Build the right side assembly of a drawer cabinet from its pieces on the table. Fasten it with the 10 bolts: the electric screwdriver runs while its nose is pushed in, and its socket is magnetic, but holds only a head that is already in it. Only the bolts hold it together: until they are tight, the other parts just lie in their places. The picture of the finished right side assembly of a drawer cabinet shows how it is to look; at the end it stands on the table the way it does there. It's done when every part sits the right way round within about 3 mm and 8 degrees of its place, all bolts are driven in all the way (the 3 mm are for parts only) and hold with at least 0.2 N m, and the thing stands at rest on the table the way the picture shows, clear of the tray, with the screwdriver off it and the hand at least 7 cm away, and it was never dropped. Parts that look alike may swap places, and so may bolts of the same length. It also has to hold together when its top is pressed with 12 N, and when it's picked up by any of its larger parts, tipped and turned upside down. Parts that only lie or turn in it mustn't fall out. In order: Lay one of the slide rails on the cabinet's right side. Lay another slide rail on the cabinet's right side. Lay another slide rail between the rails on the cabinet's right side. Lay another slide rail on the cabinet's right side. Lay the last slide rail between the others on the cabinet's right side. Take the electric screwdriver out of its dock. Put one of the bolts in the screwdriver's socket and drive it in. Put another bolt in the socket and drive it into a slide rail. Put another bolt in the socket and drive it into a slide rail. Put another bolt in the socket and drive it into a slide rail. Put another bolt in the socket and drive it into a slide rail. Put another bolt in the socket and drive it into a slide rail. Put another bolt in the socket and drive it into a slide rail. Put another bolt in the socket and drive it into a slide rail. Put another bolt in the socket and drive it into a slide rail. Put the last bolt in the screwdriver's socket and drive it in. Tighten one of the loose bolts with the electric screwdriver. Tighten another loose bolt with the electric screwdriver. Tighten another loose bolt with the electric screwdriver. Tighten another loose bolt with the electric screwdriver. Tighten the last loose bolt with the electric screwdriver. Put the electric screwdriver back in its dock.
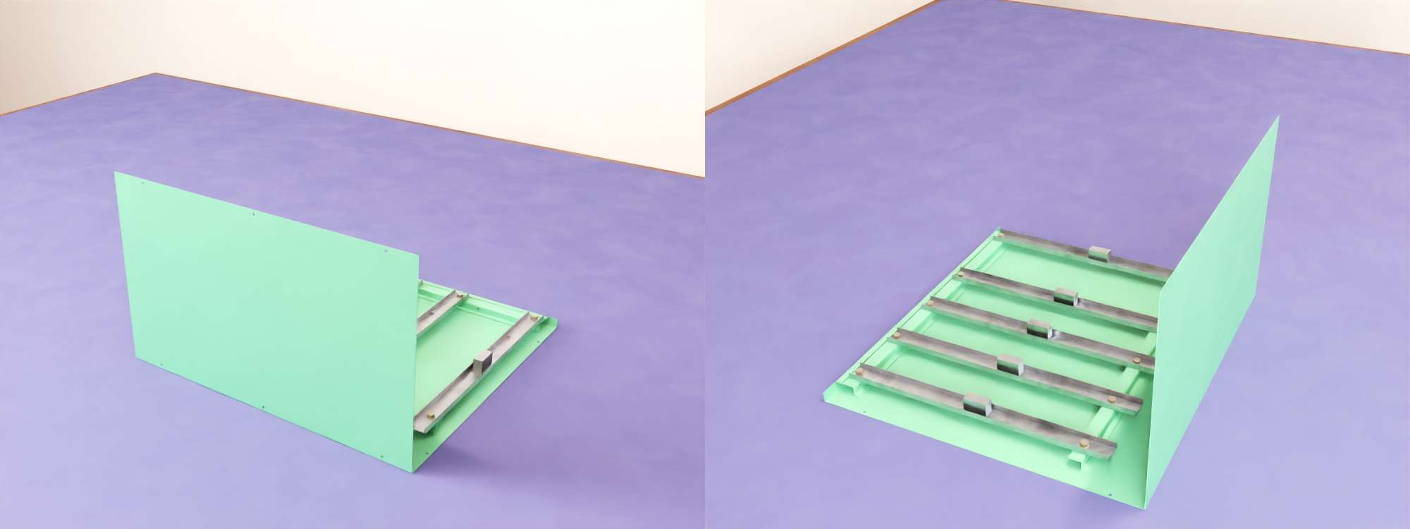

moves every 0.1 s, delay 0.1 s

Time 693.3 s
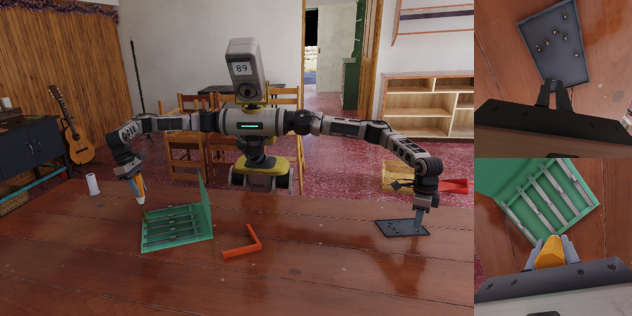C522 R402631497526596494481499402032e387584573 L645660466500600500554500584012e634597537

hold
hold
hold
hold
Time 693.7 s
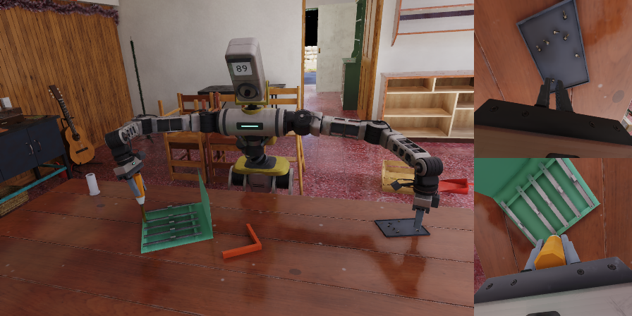C522 R402631497526596494481499402032e387586572 L645660466500600500554500584012e634598537

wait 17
R500502500
R500504499
R500506499
R499506500
R499505500
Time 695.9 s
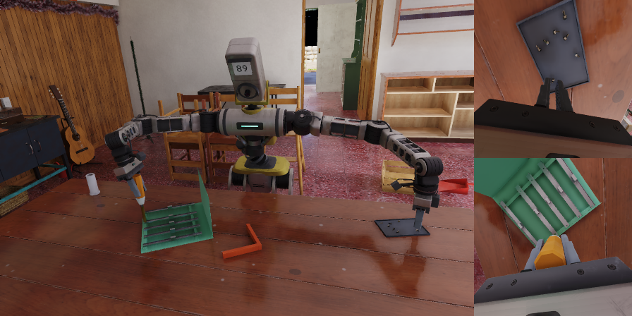C522 R402632497526597495481500402032e387586572 L645660466500600500554500584012e634598537

hold
R500505500
hold
hold
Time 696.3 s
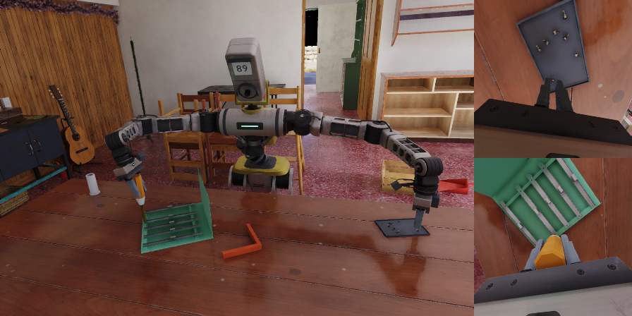C522 R402632497526597495481499402032e387586572 L645660466500600500554500584012e634598537

hold
hold
R500505500
hold
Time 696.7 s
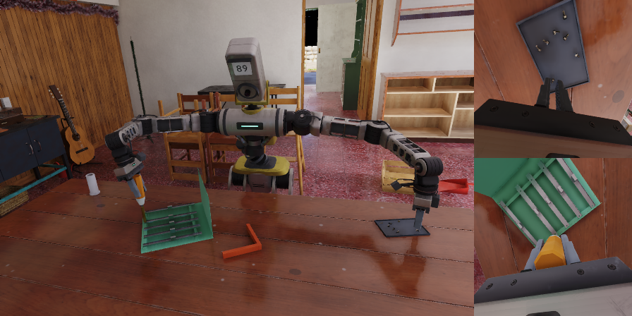C522 R402632497526597495481499402032e387586572 L645660466500600500554500584012e634598537

R500504500
R499500500
R499498500
hold
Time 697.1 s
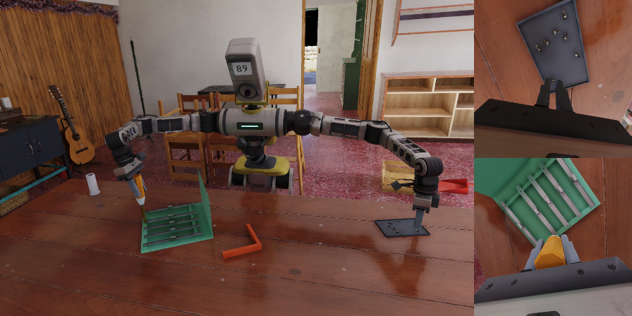C522 R402632497526596495481500402032e387586572 L645660466500600500554500584012e634598537

R500501500
hold
hold
hold
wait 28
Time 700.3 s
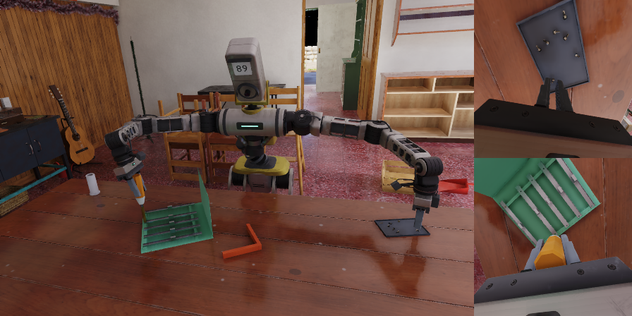C522 R402632497526596495481500402032e387586572 L645660466500600500554500584012e634598537

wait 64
L499502500
L499504501
L499505501
L500504500
L499504500
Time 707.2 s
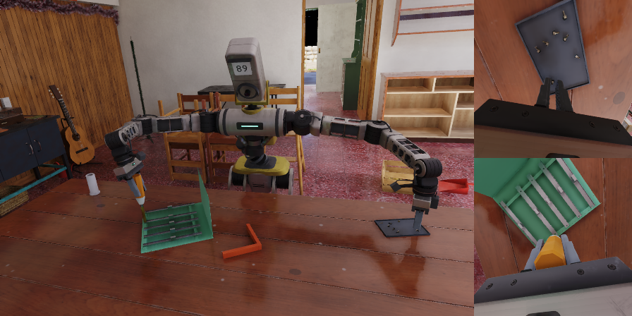C522 R402632497526596495481500402032e387586572 L645661466500600500554500584012e634598537

L499504501
L499504501
L499504500
L499504500
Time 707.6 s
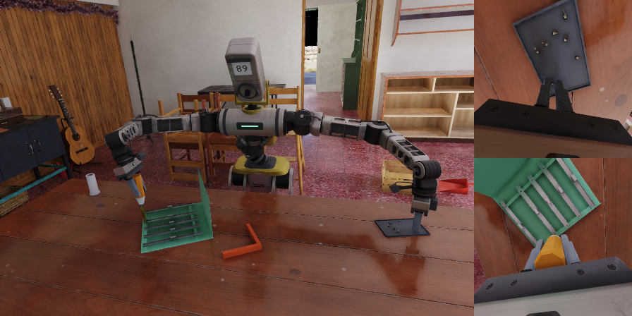C522 R402632497526596495481500402032e387586572 L645663467500600500554500584012e634598537

L499504500
L499503500
L499504501
L499504501
